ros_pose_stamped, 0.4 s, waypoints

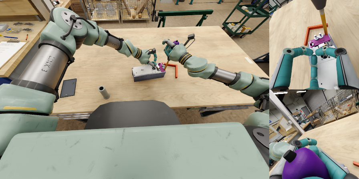R 586 -201 242, 87 50 -2, 22 -40 -89, 9, tips 0 0 138, -14 -8 57, 18 -12 85. L 570 -175 103, 11 -80 -59, -98 -19 7, 8, tips 0 12 132, 10 -6 133, -10 -6 132. Base. Camera 92 -6 571, 49 -2 -87, -5 -100 0
right_pose: {position: {x: 0.5856, y: -0.2008, z: 0.2417}, orientation: {x: -0.683, y: 0.202, z: -0.483, w: 0.509}}
right_gripper: {position: 0.0093}
right_thumb: {thumb_x: 0.0000, thumb_y: 0.0001, thumb_z: 0.1377}
right_index: {index_x: -0.0137, index_y: -0.0082, index_z: 0.0565}
right_middle: {middle_x: 0.0183, middle_y: -0.0121, middle_z: 0.0846}
left_pose: {position: {x: 0.5696, y: -0.1751, z: 0.1032}, orientation: {x: 0.698, y: -0.555, z: 0.328, w: 0.311}}
left_gripper: {position: 0.0076}
left_thumb: {thumb_x: 0.0000, thumb_y: 0.0122, thumb_z: 0.1325}
left_index: {index_x: 0.0101, index_y: -0.0061, index_z: 0.1328}
left_middle: {middle_x: -0.0099, middle_y: -0.0058, middle_z: 0.1322}
base: {forward: 0.0000, left: 0.0000, turn_left: 0.000}

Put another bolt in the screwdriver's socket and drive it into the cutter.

right_pose: {position: {x: 0.5858, y: -0.2024, z: 0.2394}, orientation: {x: -0.686, y: 0.202, z: -0.482, w: 0.507}}
right_gripper: {position: 0.0000}
right_thumb: {thumb_x: 0.0000, thumb_y: 0.0022, thumb_z: 0.1360}
right_index: {index_x: 0.0114, index_y: 0.0119, index_z: 0.0195}
right_middle: {middle_x: -0.0226, middle_y: 0.0020, middle_z: 0.0211}
left_pose: {position: {x: 0.5694, y: -0.1748, z: 0.1032}, orientation: {x: 0.698, y: -0.555, z: 0.328, w: 0.311}}
left_gripper: {position: 0.0077}
left_thumb: {thumb_x: 0.0000, thumb_y: 0.0118, thumb_z: 0.1324}
left_index: {index_x: 0.0101, index_y: -0.0062, index_z: 0.1327}
left_middle: {middle_x: -0.0094, middle_y: -0.0055, middle_z: 0.1322}
base: {forward: 0.0001, left: -0.0001, turn_left: 0.000}
